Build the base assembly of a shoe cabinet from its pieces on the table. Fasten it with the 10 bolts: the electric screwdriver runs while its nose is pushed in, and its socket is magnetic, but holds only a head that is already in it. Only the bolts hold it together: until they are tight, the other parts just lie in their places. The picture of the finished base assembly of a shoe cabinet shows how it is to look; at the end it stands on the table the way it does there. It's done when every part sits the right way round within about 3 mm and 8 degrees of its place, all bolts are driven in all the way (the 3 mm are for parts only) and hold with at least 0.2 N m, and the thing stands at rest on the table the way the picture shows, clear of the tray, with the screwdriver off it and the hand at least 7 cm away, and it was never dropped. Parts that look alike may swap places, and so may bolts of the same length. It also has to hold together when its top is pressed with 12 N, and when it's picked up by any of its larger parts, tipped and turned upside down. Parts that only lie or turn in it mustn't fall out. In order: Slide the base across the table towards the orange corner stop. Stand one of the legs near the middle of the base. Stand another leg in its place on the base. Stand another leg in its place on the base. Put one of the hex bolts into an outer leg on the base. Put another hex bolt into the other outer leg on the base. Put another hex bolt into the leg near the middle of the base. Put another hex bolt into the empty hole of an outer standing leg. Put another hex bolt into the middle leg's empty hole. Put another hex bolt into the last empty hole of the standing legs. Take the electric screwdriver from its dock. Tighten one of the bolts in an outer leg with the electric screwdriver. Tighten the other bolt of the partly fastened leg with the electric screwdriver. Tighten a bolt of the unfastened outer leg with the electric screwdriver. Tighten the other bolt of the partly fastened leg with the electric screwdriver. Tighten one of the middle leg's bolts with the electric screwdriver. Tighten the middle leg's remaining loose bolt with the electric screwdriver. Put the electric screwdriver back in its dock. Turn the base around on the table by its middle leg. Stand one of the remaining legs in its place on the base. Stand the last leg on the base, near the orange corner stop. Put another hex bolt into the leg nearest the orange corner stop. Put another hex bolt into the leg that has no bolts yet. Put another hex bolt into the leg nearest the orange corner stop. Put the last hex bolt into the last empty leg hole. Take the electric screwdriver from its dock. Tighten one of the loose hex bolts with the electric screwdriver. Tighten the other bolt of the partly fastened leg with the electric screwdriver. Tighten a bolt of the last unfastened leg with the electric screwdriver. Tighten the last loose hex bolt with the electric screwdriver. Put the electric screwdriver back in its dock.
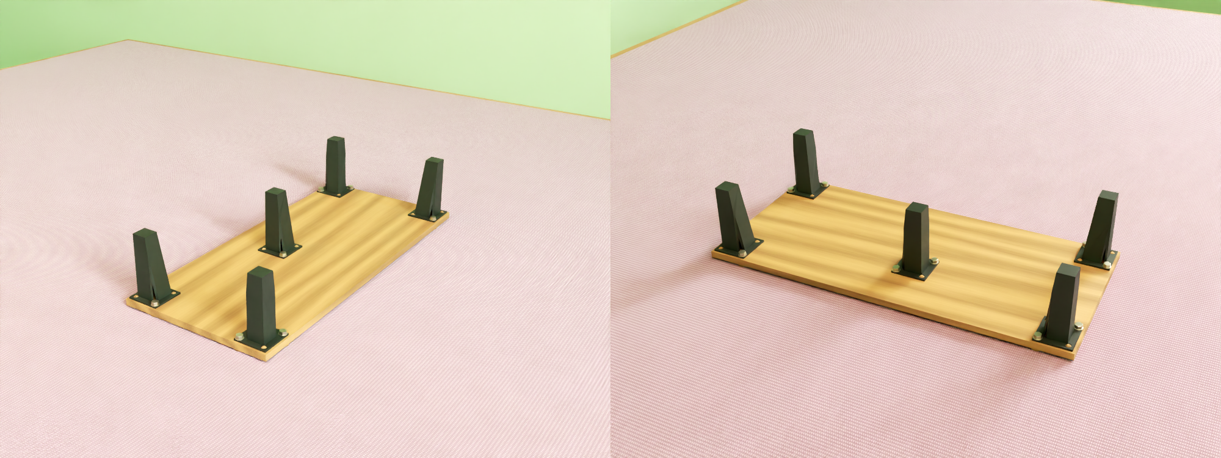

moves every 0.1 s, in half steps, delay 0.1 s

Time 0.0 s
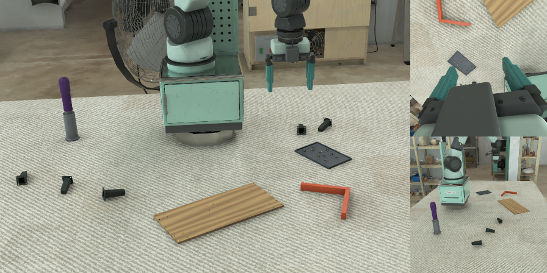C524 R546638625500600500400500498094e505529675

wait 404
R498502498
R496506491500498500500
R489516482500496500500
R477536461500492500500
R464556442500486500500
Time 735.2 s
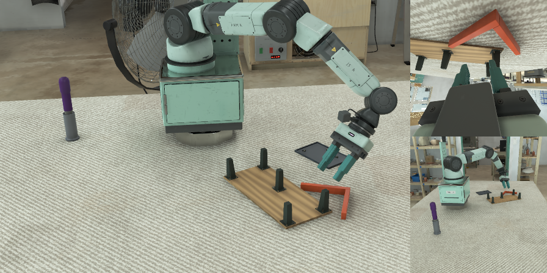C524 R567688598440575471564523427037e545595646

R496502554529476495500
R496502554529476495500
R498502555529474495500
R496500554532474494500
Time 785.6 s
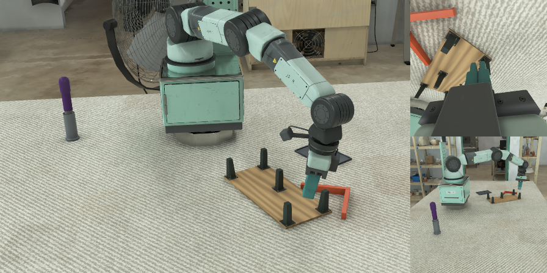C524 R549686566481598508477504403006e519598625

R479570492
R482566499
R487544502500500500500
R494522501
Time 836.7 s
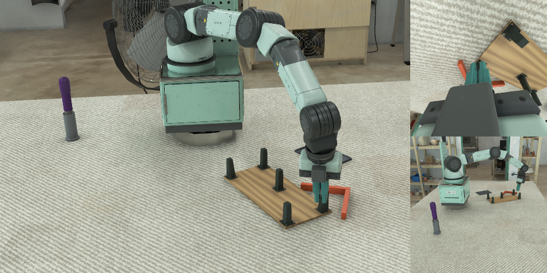C524 R559692570507598516405501530007e527600630

R506538513
R501522506
R500508502500500500500
hold
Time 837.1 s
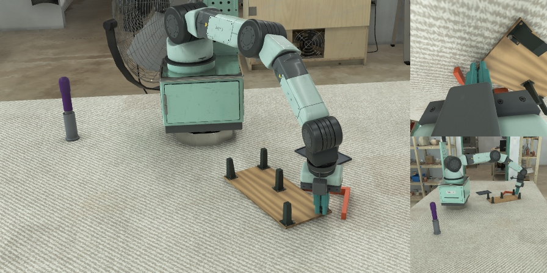C524 R559700573506598517405501530007e528605630

hold
R500500500
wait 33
R502502502
hold
R501504504
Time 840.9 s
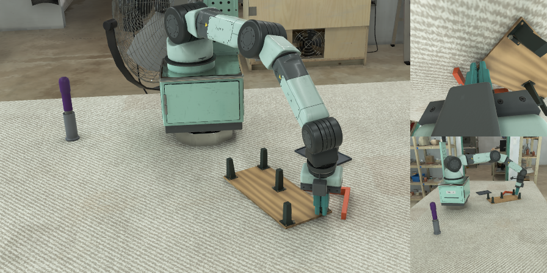C524 R560701573506598517405501530007e528605630

R501504504
R501504504
R502504500
R500504500
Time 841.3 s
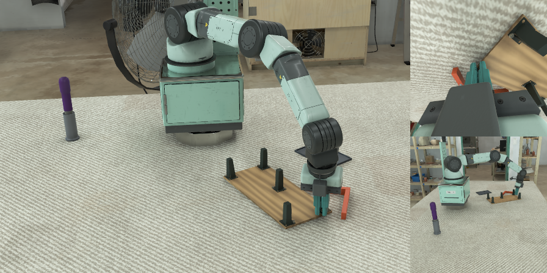C524 R560702574506598517405501530007e528605630

R500506500
R500506500
R500506500
hold
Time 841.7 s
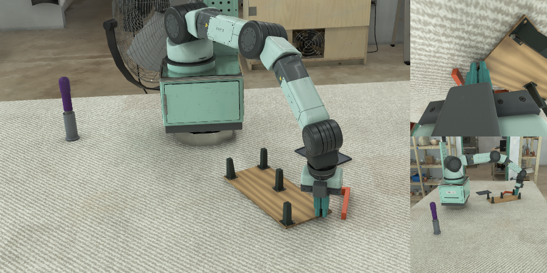C524 R560703574506598517405501530007e528606630

hold
hold
hold
hold
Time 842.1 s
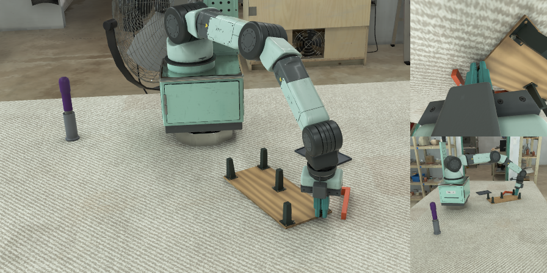C524 R560703574506598517405501530007e528606630

hold
R500500500500500500504
hold
hold
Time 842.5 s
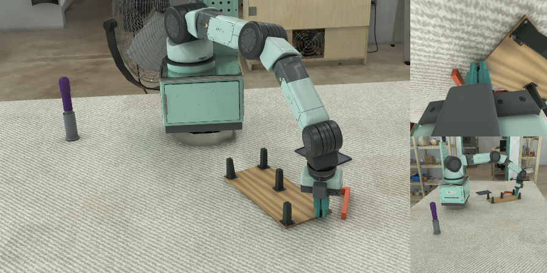C524 R560703574506598517405501530010e528606630

hold
hold
hold
hold
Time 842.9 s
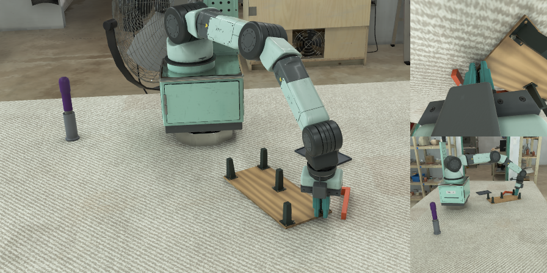C524 R560703574506598517405501530011e528606630

hold
hold
hold
hold
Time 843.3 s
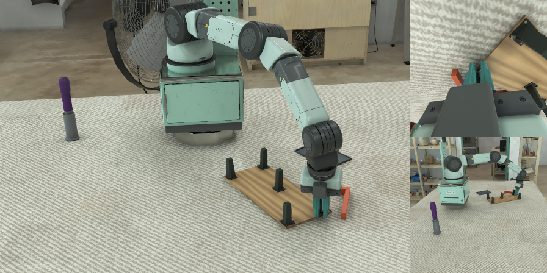C524 R560703574506598517405501530011e528606630

hold
hold
hold
hold
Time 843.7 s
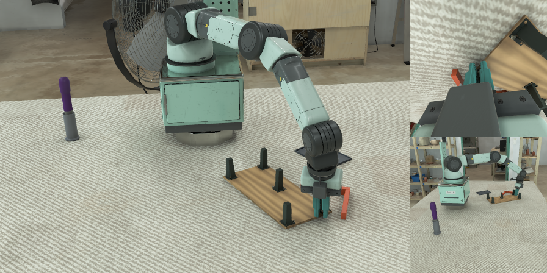C524 R560703574506598517405501530011e528606630

hold
hold
hold
hold
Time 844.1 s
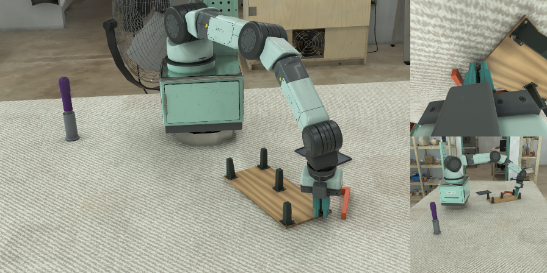C524 R560703574506598517405501530011e528606630

hold
hold
hold
hold
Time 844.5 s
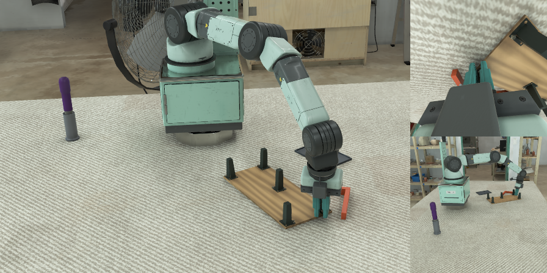C524 R560703574506598517405501530011e528606630

hold
hold
hold
hold
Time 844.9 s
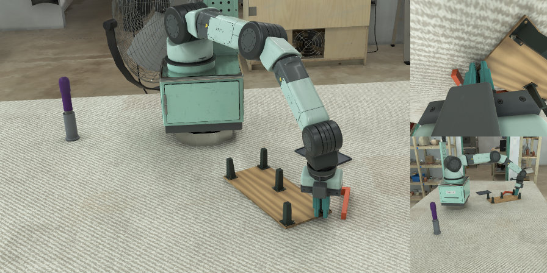C524 R560703574506598517405501530011e528606630

hold
hold
hold
hold
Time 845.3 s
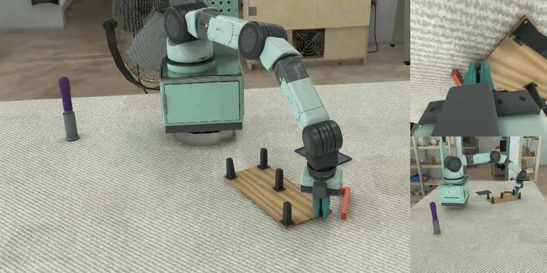C524 R560703574506598517405501530011e528606630

hold
hold
hold
hold
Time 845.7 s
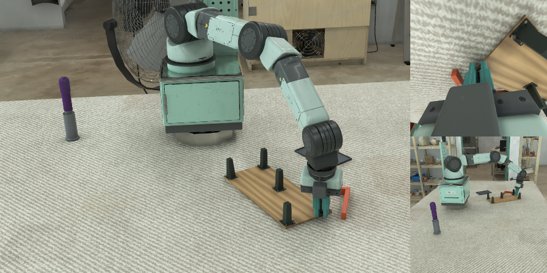C524 R560703574506598517405501530011e528606630

hold
hold
hold
hold
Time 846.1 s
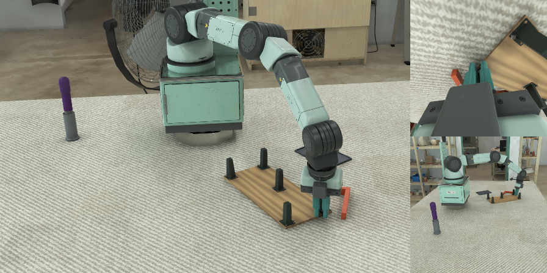C524 R560703574506598517405501530011e528606630

hold
hold
hold
hold
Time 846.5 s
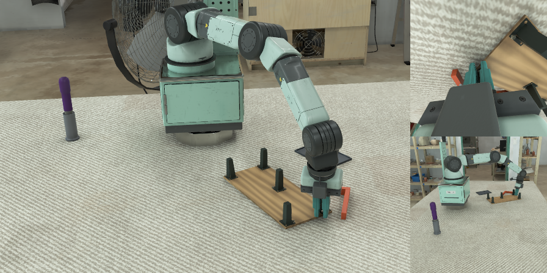C524 R560703574506598517405501530011e528606630

hold
hold
hold
hold
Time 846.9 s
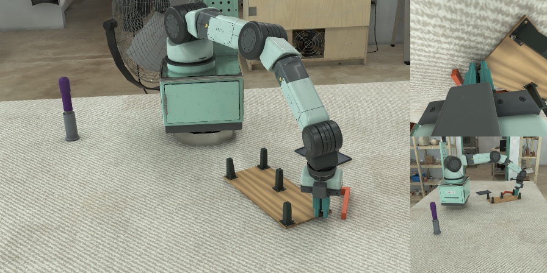C524 R560703574506598517405501530011e528606630

hold
hold
hold
hold
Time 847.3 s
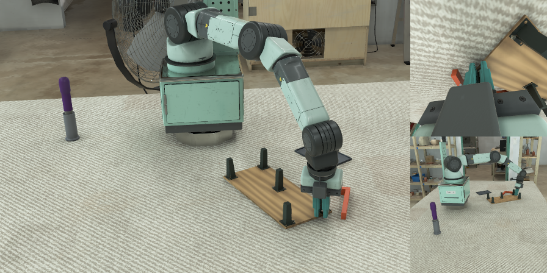C524 R560703574506598517405501530011e528606630

hold
hold
hold
hold
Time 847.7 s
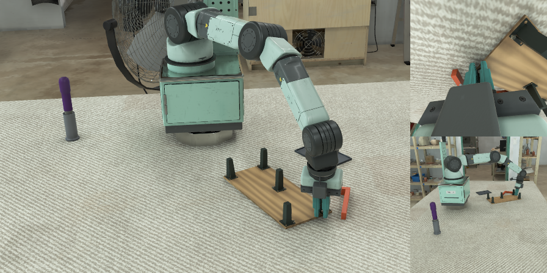C524 R560703574506598517405501530011e528606630

hold
hold
hold
hold
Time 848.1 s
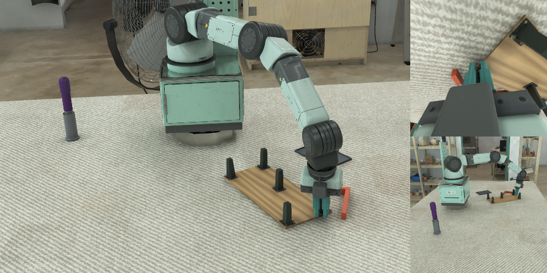C524 R560703574506598517405501530011e528606630

hold
hold
hold
hold
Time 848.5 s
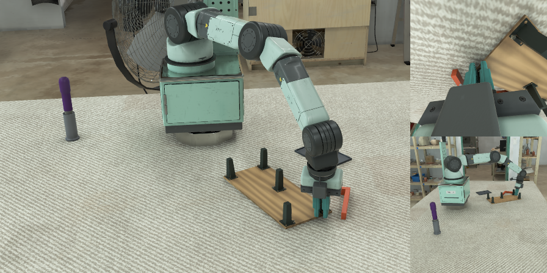C524 R560703574506598517405501530011e528606630

hold
hold
hold
hold
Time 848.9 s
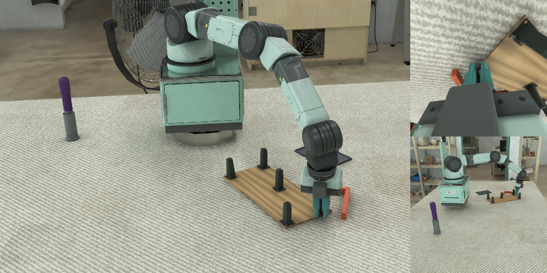C524 R560703574506598517405501530011e528606630

hold
hold
hold
hold
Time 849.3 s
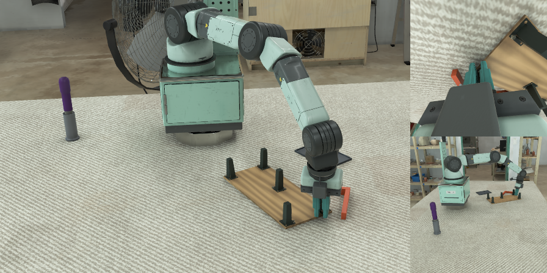C524 R560703574506598517405501530011e528606630

hold
hold
hold
hold
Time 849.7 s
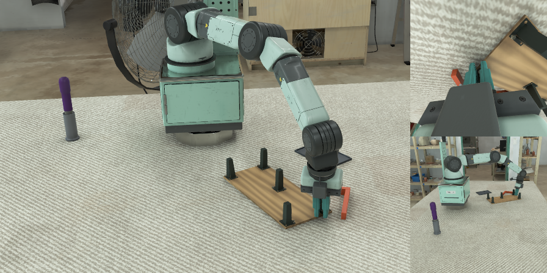C524 R560703574506598517405501530011e528606630

hold
hold
hold
hold
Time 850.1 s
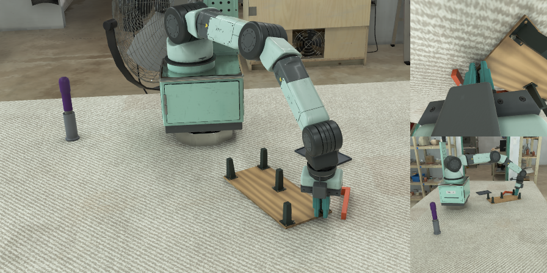C524 R560703574506598517405501530011e528606630

hold
hold
hold
hold
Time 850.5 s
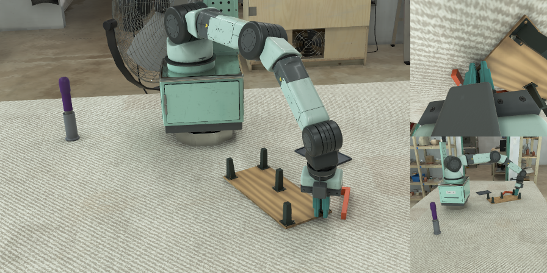C524 R560703574506598517405501530011e528606630

hold
hold
hold
hold
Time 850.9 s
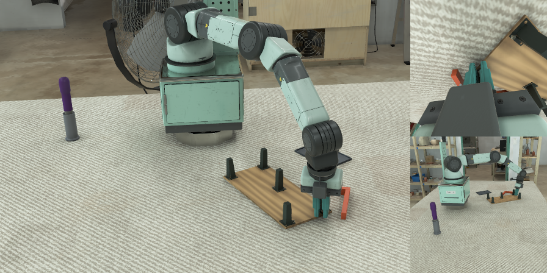C524 R560703574506598517405501530011e528606630

hold
hold
hold
hold
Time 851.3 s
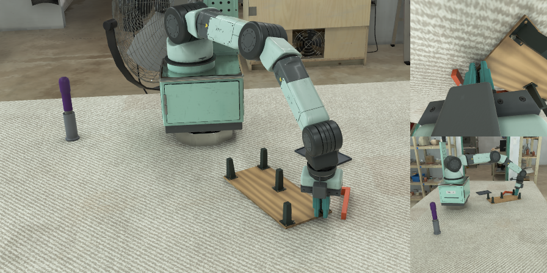C524 R560703574506598517405501530011e528606630

hold
hold
hold
R500496498
